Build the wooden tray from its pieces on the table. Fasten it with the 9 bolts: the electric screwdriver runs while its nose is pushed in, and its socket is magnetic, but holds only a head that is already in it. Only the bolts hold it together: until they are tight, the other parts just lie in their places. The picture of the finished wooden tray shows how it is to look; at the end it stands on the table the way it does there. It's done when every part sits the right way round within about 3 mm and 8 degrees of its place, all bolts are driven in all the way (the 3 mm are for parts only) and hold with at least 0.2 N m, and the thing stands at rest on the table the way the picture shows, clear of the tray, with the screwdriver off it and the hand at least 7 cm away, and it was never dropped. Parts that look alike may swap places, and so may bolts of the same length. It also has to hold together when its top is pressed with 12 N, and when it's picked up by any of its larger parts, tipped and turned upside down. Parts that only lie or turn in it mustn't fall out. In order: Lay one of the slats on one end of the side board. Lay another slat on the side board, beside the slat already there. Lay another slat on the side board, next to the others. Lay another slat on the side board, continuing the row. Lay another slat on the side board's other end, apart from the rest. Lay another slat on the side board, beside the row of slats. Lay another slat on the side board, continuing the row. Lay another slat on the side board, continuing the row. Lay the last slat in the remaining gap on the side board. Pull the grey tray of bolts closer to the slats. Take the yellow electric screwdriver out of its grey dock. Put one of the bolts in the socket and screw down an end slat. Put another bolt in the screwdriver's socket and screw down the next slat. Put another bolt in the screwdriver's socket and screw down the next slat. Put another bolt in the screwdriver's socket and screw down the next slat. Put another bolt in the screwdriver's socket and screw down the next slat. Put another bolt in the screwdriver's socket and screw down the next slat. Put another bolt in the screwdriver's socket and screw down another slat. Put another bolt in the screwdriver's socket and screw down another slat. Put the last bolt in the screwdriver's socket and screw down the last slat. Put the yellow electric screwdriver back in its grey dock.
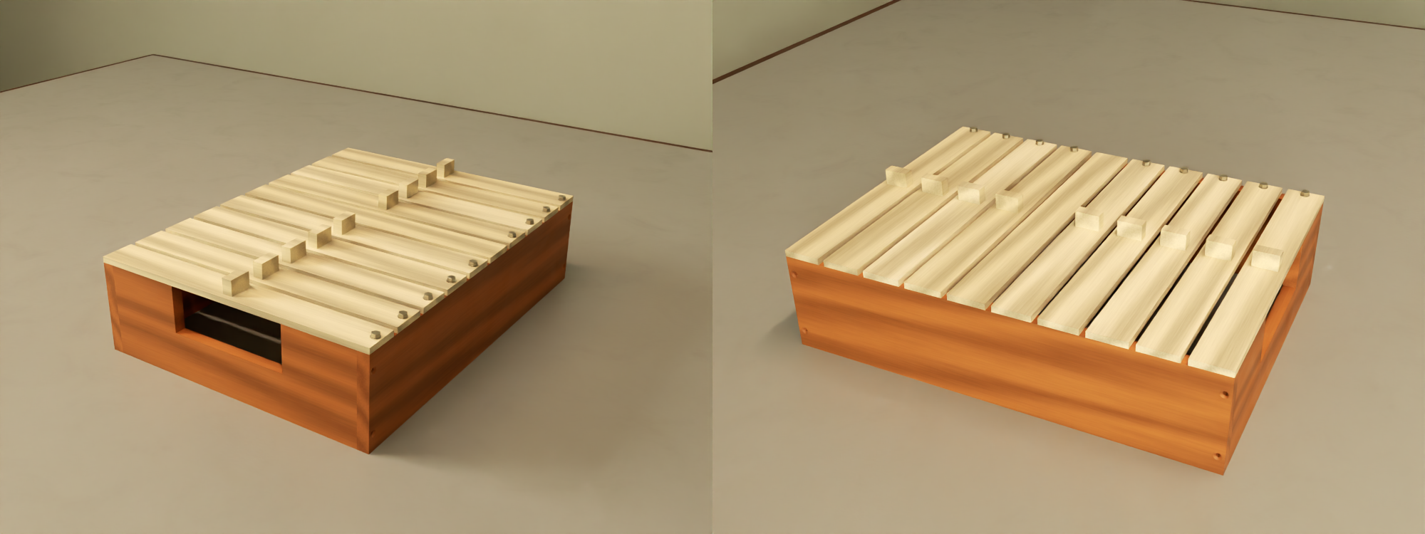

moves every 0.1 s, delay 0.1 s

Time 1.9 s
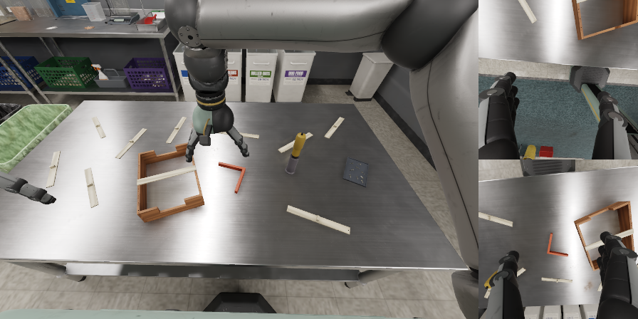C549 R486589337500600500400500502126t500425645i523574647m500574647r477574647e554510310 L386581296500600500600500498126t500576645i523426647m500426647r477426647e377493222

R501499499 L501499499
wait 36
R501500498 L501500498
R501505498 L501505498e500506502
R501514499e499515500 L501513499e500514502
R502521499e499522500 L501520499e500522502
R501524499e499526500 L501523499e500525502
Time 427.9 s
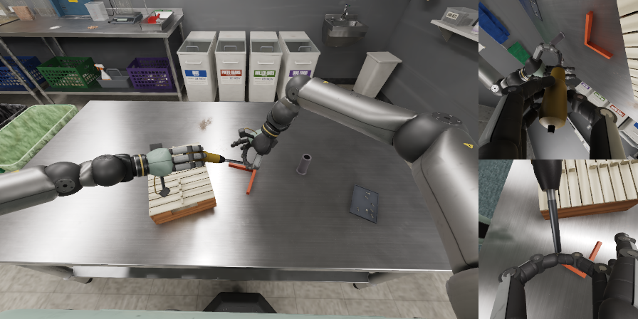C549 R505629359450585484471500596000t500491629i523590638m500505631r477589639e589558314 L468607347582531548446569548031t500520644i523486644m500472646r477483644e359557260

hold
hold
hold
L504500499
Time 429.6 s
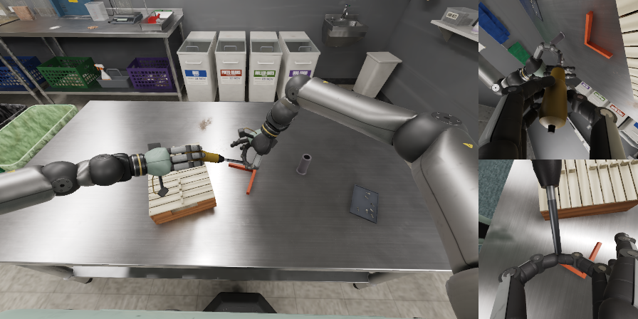C549 R505629359450585484471500596000t500491629i523590638m500505631r477589639e589558314 L467606347582531548446569548031t500520644i523486644m500472646r477483644e359557259

Rt500504497 L499498498
L498497498
L497496498r500510497
L497495498
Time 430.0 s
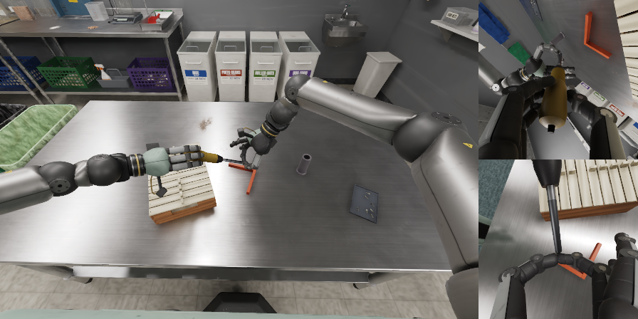C549 R504628359449585484471500596000t500491629i523590638m500505631r477589639e589558314 L466605346582532548446569548031t500520644i523486644m500472646r477483644e358556258

L496495497
L495494496r500510496
L495495497
R501500498
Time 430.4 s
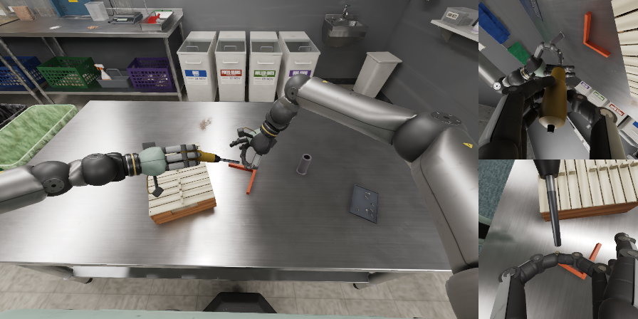C549 R504628359449585484471500596000t500491629i523590638m500505631r477589639e589558314 L464604346582532548446569548031t500520644i523486644m500472646r477483645e357555255

L500498499
hold
hold
hold
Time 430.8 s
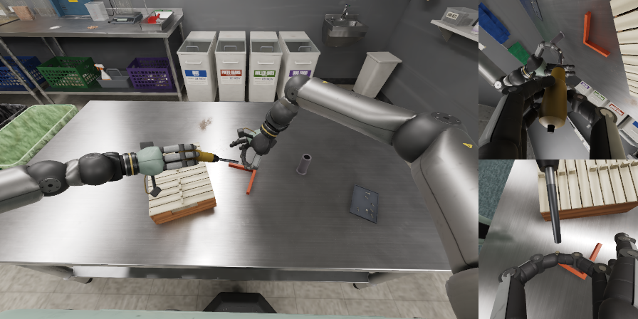C549 R504629359449585484471500596000t500491629i523590638m500505631r477589639e589558314 L463604346582532548446569548031t500520644i523486644m500472646r477483645e357555255

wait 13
L504499499
L506500499
L507500499
L506501499
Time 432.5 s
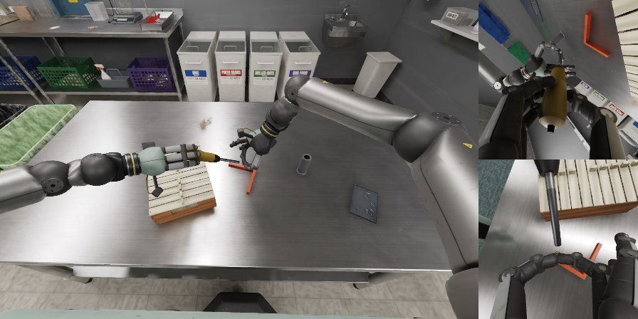C549 R504629359449585484471500596000t500491629i523590638m500505631r477589639e589558314 L465604346582532548446569548031t500520644i523486644m500472646r477483645e358556257

R501498499 L505501499
L505501500
L505501500
L505501500
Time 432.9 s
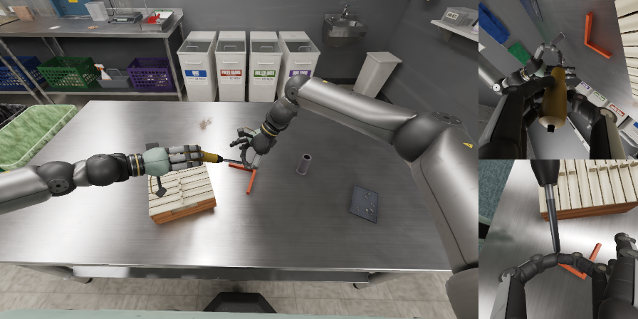C549 R504628359449585484471500596000t500491629i523590638m500505631r477589639e589558314 L467605346582532548446569548031t500520644i523486644m500472646r477483645e358556259

L505501500
L506501499
L507502499
L507502500
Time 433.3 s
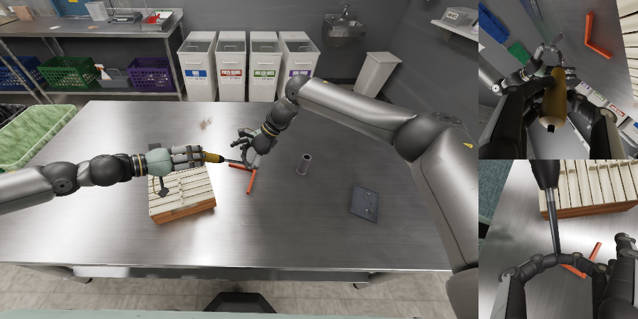C549 R505629359450585484471500596000t500491629i523590638m500505631r477589639e589558314 L468606346582532548446569548031t500520644i523486644m500472646r477483645e359557260

L506502500
L506502500
hold
Lm500528490
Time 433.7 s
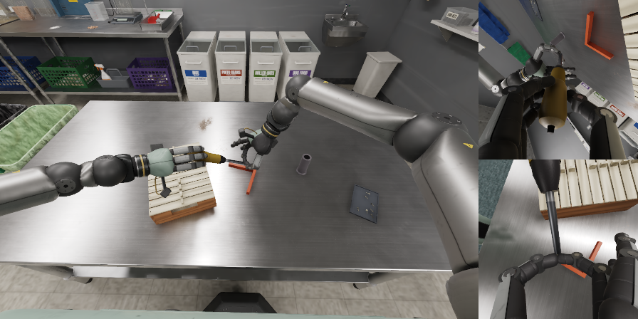C549 R505629359450585484471500596000t500491629i523590638m500505631r477589639e589558314 L469607347582531548446569548031t500520644i523486644m500472646r477483645e359557261

hold
hold
hold
Rm500495497
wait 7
L504500499
L501498498
L498496497
hold
L502498499
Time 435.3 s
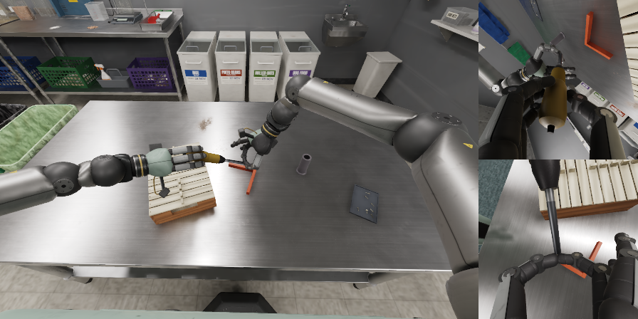C549 R505629359450585484471500596000t500491629i523590638m500505631r477589639e589558314 L468606346582532548446569548031t500520644i523486644m500472646r477483645e359557259

hold
L503499499
hold
hold
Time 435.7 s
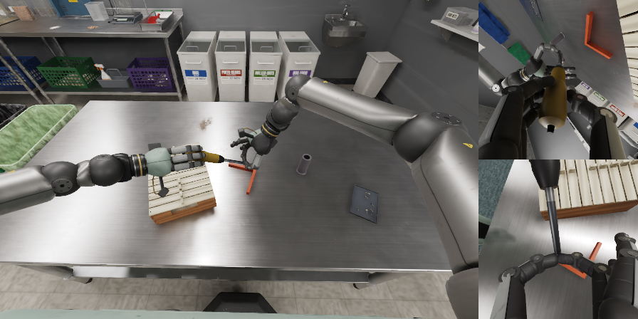C549 R504629359450585484471500596000t500491629i523590638m500505631r477589639e589558314 L468606346582532548446569548031t500520644i523486644m500472646r477483645e359557259

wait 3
L502499499
L501498498i500503500
L500498498
L498497497
L497496497i500503499
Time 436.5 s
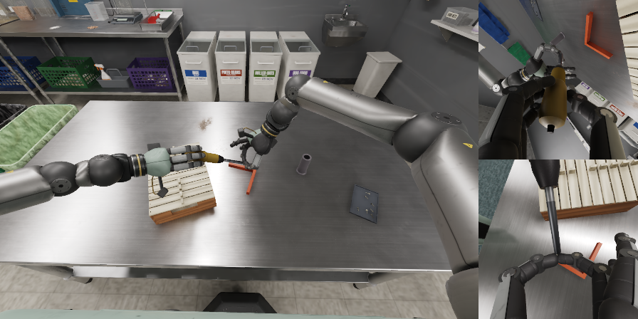C549 R504628359450585484471500596000t500491629i523590638m500505631r477589639e589558314 L467606346582532548446569548031t500520644i523486644m500472646r477483645e358557258

L497496498
L497496498r500511496
L495495497
L496495497
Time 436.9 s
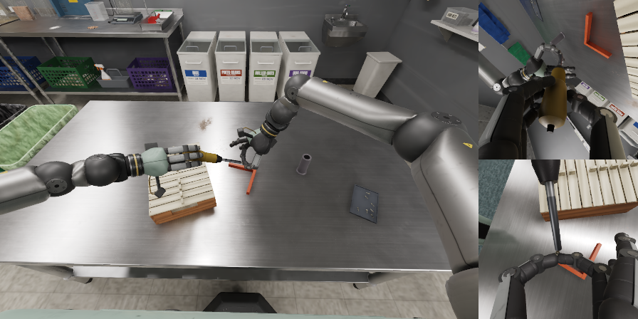C549 R504628359449585484471500596000t500491629i523590638m500505631r477589639e589558314 L465605346582532548446569548031t500520644i523486644m500472646r477483645e358556256

L498496498
R501500498
hold
R501500499
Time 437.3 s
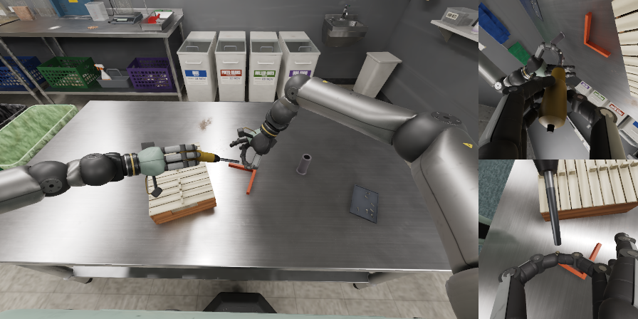C549 R504628359449585484471500596000t500491629i523590638m500505631r477589639e589558314 L464604345582532548446569548031t500520644i523486644m500472646r477483645e358556256

hold
hold
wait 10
R503499498501499500500
R507500498502497500500
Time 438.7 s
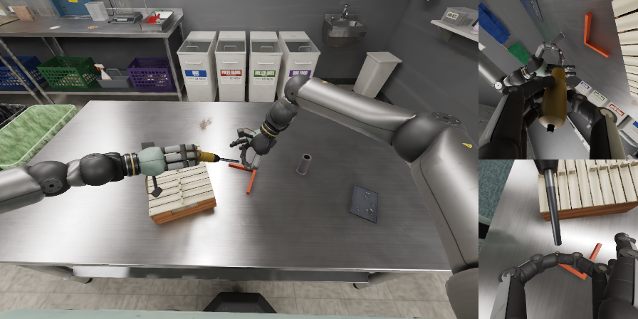C549 R504629359450585484470500595000t500491629i523590638m500505631r477589639e589558314 L464604345582532548446569548031t500520644i523486644m500472646r477483645e358556255

R515503498505492500500 L501498498r500510496
R525506497509486500500
R534509496512480499500
R541511496515475499500
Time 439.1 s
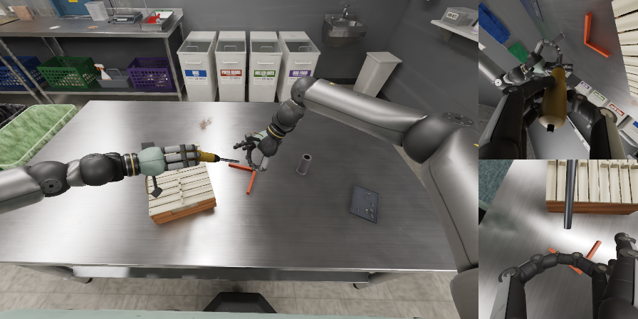C549 R514631358453587485452489587000t500491629i523590638m500505631r477589639e595557312 L464604345582532548446569548031t500520644i523486644m500472646r477483645e358556255

R545512496516472499500
R546511496516471498500
R547511496515470498500
R548511496515469498500e517488490
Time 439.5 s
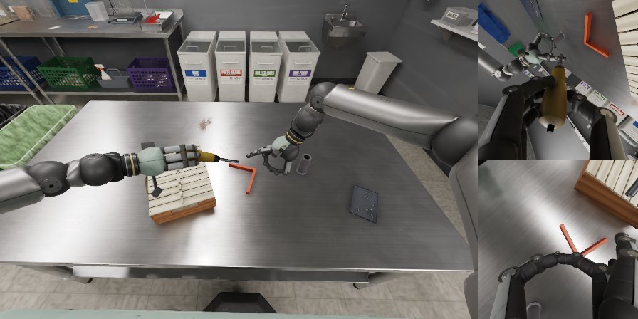C549 R533637357461591488421473554000t500491629i523590638m500505631r477589639e604554307 L464604345582532548446569548031t500520644i523486644m500472646r477483645e357556255

R549512496514468497500 Le501500503
R547512497514468497500e514490491
R547513496513468497500
R546509497512469497500
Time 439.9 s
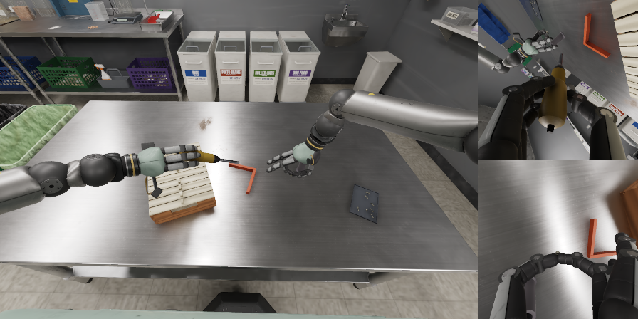C549 R554642357469595491405470505000t500491629i523590638m500505631r477589639e612549302 L464603345582532548446569548031t500520644i523486644m500472646r477483645e357555255

R547512495511469497500
R548512496511468496500
R548511497510468496500
R547512497509467496500e506493494
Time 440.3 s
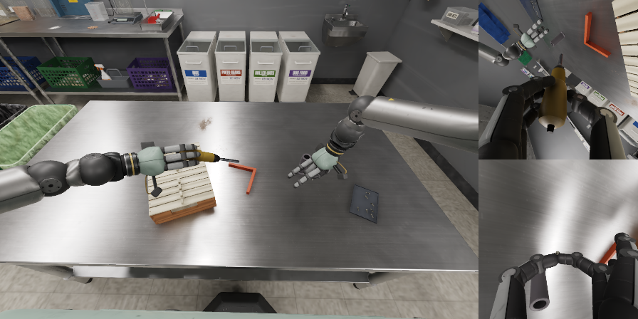C549 R574647355478597493413477457000t500491629i523590638m500505631r477589639e618547297 L464603345582532548445569548031t500520644i523486644m500472646r477483645e357556255

R547513497508467496500
R548512497508467495500
R548512496507467495500e508505492
R549511497506466495500e509511491 Le501501503
